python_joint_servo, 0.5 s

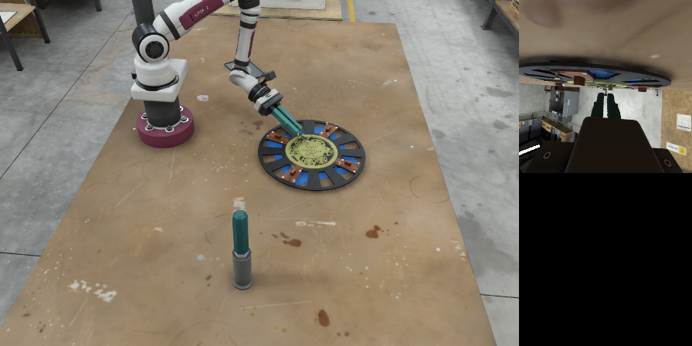R joints -30 60 132 -143 86 -13, 397 -4 803, 75 -54 -38, 59 81 2, 6. Camera 385 -996 1563, -7 72 -69, 100 10 0
arm.servo_j([-0.531, 1.040, 2.298, -2.491, 1.501, -0.229])
arm.gripper.move(0.006)

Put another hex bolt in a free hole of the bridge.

arm.servo_j([-0.545, 1.072, 2.275, -2.484, 1.510, -0.243])
arm.gripper.move(0.000)
